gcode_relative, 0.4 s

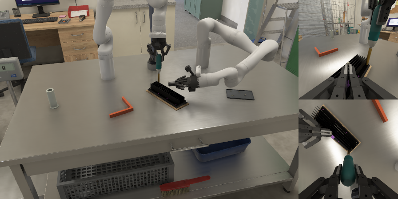R 288 -40 203, 0 0 -100, -36 -93 0, 31. L 402 11 88, -42 -88 -22, -90 43 0, 2. Camera 1579 -364 778, -82 17 -54, 21 98 -2

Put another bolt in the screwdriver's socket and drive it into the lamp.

T1 G91 G1 X0.0 Y-0.2 Z0.0 A0.0 B0.0 C0.0 S0.0
T2 G91 G1 X-0.4 Y-1.9 Z-5.6 A-0.5 B0.1 C-0.1 S0.0
